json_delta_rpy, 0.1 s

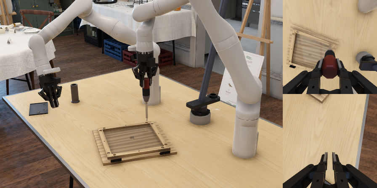R 568 -437 93, -4 42 -91, 97 24 7, 12. L 250 -102 232, 0 2 -100, -100 -4 0, 32. Camera 1166 1222 821, -52 -77 -37, -83 56 -2

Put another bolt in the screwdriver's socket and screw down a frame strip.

{"right": {"position": {"x": 6.6, "y": -21.1, "z": -2.6}, "rotation": {"roll": -3.6, "pitch": -0.5, "yaw": 0.6}}, "left": {"grip": 0.26}}
